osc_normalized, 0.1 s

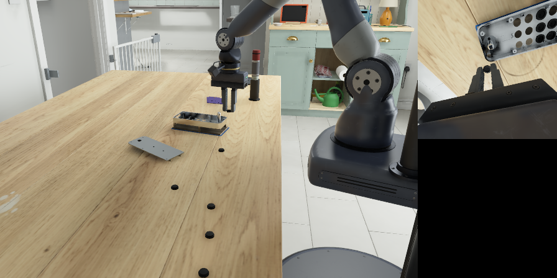R 482 -52 70, 0 -1 -100, 99 11 0, 17. Base. Camera -5 991 429, 44 -81 -38, -88 -47 0

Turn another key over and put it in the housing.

[0.112, 0.067, 0.005, 0.000, 0.000, 0.000, 0.73, 0.000, 0.000, 0.000]
